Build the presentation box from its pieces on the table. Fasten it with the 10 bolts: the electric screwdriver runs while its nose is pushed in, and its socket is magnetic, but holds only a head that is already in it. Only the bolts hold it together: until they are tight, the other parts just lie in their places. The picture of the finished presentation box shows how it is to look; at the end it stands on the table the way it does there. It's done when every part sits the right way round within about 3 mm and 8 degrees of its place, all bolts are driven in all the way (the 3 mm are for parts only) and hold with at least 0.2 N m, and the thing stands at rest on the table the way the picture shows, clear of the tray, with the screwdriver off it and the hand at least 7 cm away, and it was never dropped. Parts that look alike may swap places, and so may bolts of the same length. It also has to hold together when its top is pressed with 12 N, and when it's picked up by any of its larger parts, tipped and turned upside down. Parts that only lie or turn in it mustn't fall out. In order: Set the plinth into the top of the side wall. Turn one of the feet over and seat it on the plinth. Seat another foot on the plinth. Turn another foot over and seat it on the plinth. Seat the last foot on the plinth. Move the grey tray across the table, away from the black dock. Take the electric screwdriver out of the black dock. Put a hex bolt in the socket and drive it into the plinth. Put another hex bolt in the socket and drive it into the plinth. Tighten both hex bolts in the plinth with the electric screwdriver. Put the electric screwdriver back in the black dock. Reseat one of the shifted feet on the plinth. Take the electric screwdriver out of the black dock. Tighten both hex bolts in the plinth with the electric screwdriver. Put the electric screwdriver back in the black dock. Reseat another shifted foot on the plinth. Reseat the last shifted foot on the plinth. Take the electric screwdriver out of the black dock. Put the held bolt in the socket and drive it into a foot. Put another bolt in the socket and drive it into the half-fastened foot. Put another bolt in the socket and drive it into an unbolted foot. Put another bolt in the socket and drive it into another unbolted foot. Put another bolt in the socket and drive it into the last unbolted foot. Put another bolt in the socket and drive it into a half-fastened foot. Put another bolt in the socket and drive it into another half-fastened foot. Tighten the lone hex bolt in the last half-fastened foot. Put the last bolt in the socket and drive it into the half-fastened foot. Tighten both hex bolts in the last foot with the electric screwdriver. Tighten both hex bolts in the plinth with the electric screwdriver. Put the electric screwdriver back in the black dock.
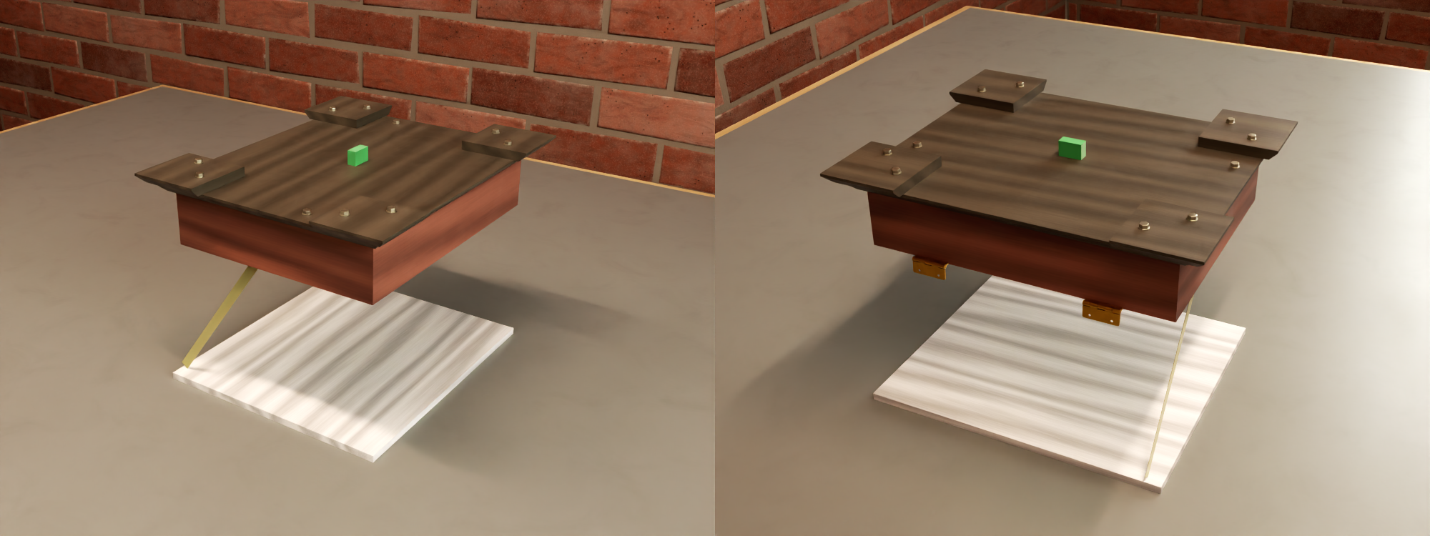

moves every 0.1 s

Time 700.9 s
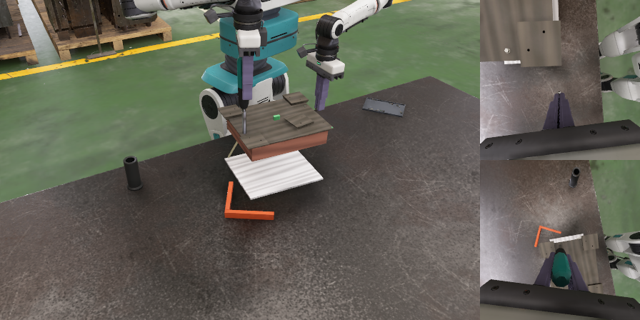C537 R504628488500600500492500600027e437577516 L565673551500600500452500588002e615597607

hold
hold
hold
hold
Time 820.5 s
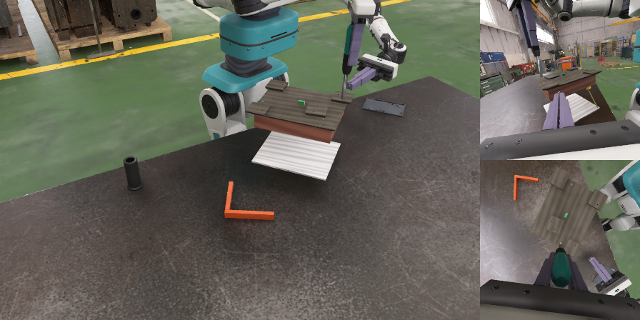C537 R577621524499600500508500600027e506573513 L588657558427514434433501574002e626632676

hold
hold
hold
hold
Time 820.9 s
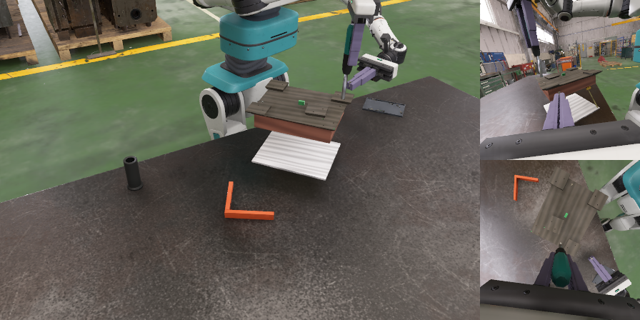C537 R577621524499600500508500600027e506573513 L588657558427514434433501574002e626632676

hold
hold
hold
hold
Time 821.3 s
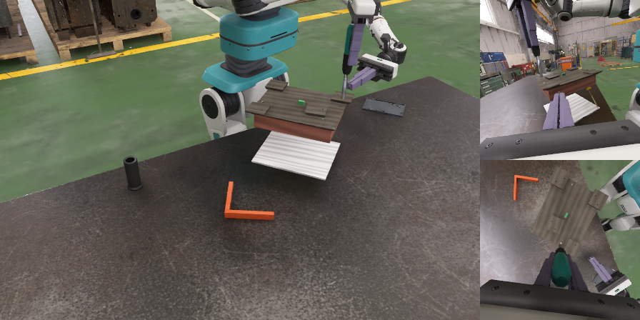C537 R577621524499600500508500600027e506573513 L588657558427514434433501574002e626632676

hold
hold
hold
hold
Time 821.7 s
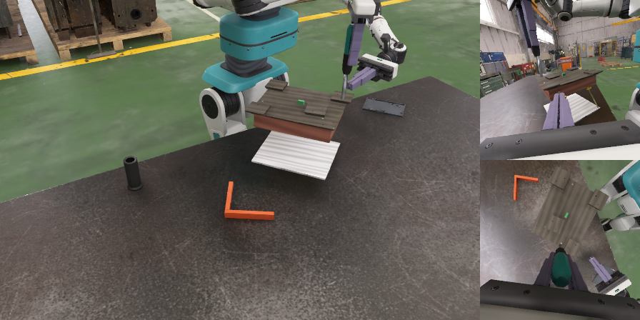C537 R577621524499600500508500600027e506573513 L588657558427514434433501574002e626632676

hold
B498500500
B488500500
B473500499
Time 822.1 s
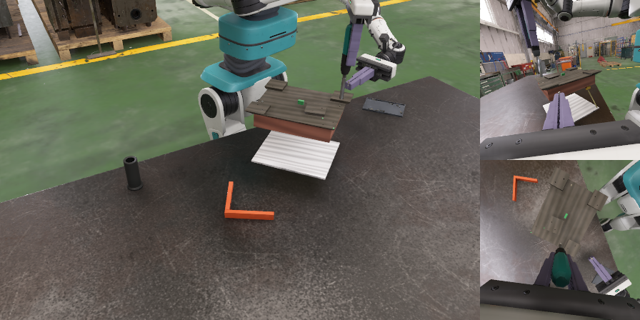C537 R575622526499600501508499600027e505573515 L587657560426514434433500574002e625632677

B460500499
B455500499
B461500500
B475500500
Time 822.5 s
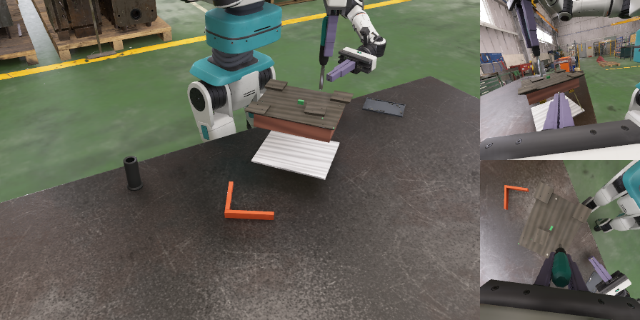C537 R562621540500600500508500600027e492573528 L574657574427514433433501574002e613632690

B491500500
hold
hold
hold
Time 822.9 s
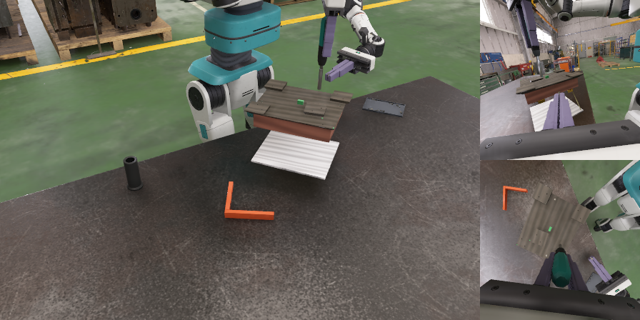C537 R562621540499600500508500600027e491573529 L574657574426514434433501574002e611632692

hold
hold
hold
hold
